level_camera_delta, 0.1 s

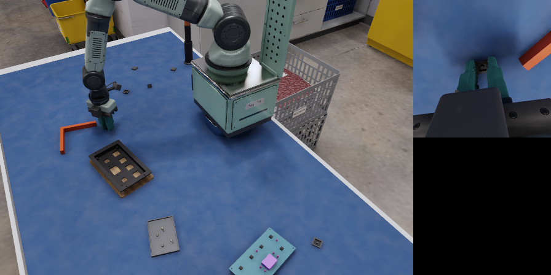R -382 826 934, 0 100 0, -93 0 37, 18. Camera 1602, 0 69 72, 100 0 0

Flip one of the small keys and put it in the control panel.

R502478496500496500495
